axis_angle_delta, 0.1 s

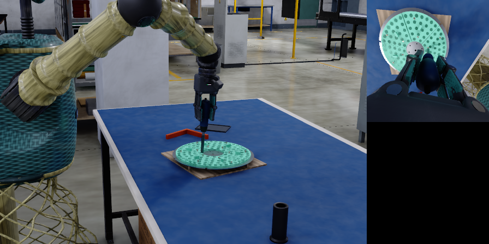R 667 -95 190, -5 0 -100, -99 -15 4, 34. Base. Camera 370 -1765 646, 12 95 -27, 99 -13 0

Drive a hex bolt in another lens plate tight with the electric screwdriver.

position: 0.7 -0.2 -0.2; rotation: -0.31 0.95 0.00 2.5; gripper: 2.4
